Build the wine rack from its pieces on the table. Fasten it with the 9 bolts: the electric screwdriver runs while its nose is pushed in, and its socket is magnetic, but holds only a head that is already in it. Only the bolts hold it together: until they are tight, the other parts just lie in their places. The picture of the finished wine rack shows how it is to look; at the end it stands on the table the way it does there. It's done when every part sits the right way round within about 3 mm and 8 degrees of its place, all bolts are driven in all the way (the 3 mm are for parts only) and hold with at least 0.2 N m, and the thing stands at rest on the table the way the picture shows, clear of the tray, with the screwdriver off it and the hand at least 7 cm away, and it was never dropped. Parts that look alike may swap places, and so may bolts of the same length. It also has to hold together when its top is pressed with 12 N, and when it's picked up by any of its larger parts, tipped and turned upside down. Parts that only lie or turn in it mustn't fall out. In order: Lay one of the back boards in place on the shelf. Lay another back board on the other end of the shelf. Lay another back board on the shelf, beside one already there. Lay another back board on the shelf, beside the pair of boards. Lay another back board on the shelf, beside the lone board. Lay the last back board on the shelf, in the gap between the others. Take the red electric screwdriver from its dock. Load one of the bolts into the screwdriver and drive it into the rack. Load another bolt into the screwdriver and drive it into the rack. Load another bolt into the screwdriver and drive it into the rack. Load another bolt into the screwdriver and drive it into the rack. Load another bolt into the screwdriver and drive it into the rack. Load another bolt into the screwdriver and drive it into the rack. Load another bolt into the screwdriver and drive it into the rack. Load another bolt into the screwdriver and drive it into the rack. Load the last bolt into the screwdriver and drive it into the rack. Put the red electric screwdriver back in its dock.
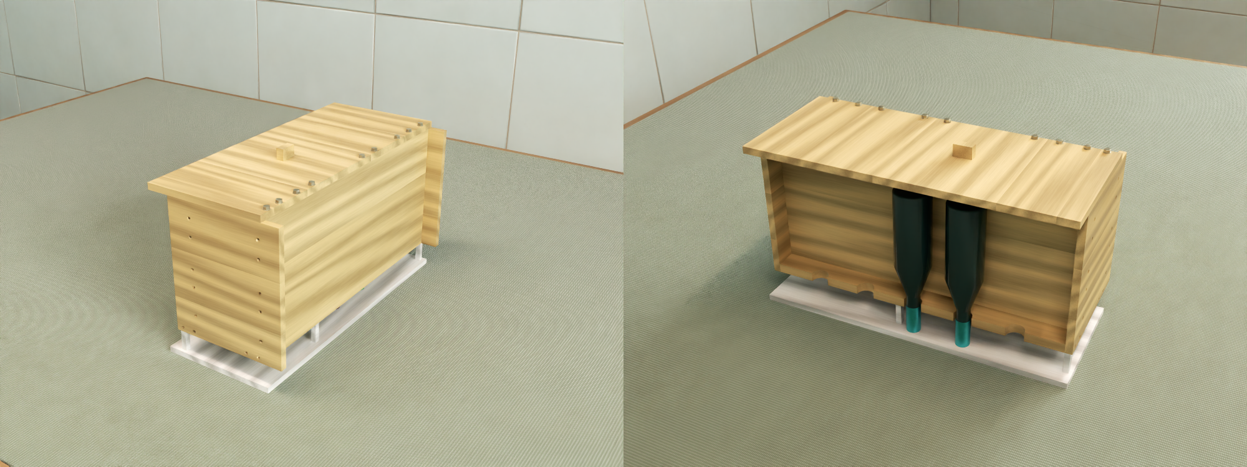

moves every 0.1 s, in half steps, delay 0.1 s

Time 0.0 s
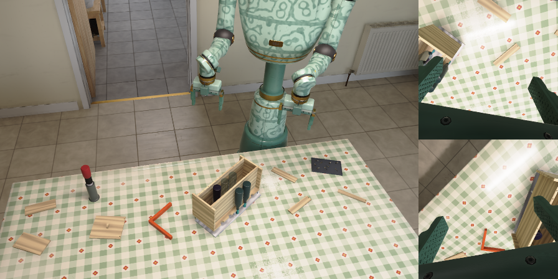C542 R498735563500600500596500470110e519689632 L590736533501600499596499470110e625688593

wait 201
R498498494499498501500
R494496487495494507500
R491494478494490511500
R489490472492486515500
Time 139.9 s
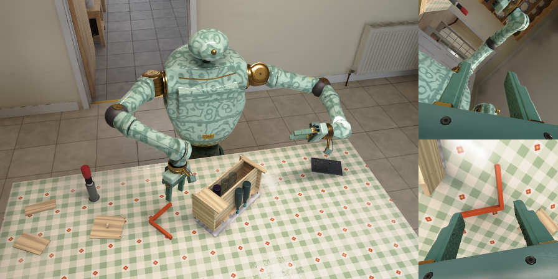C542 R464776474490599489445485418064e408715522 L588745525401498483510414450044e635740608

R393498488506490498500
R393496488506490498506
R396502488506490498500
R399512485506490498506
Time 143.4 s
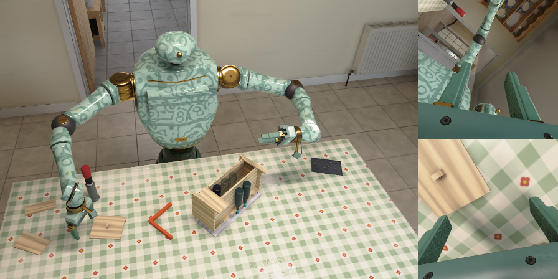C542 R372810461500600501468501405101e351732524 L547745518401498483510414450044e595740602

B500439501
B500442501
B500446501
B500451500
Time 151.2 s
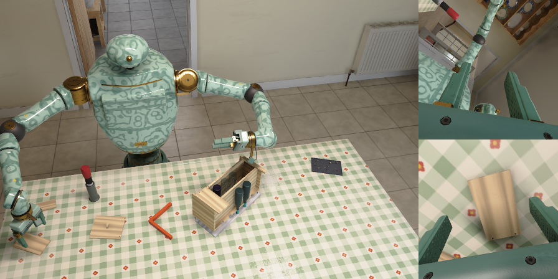C542 R330811454500600501468501405096e310733517 L507745511402498483510414451044e554740595

R459546505
R453556507500498500500
R461552508
R474540504499498501500
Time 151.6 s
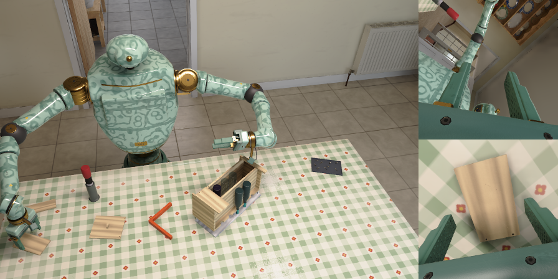C542 R321822455500600501469501405088e310739518 L506745511402498483510414450044e554740595

R487530503
R494524502500498500503
R499516501
R500506500500500500495
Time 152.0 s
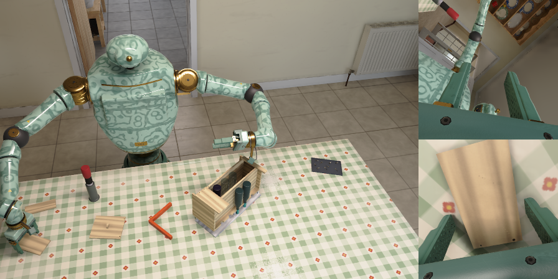C542 R319828455500600501471501404091e311742517 L507745511402498483510414451044e554740595

hold
hold
R500502500500500500500
hold
hold
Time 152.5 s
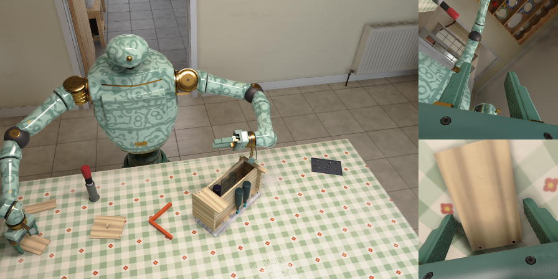C542 R319828455500600500470500404086e311742518 L507745511402498483510414451044e554740595

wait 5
R500500503
hold
hold
hold
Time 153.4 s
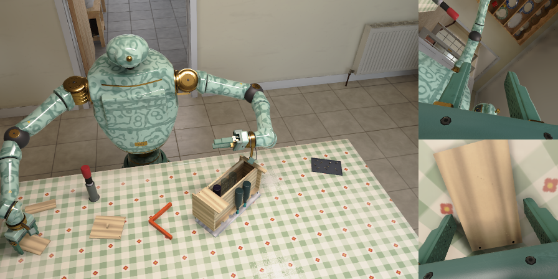C542 R319828455500600501470501404087e311742518 L506745511402498483510414450044e554740595

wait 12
R500498500
hold
R500498500500500500460
R500498500500500500460
R499498501500500500460
R500498503500500500490
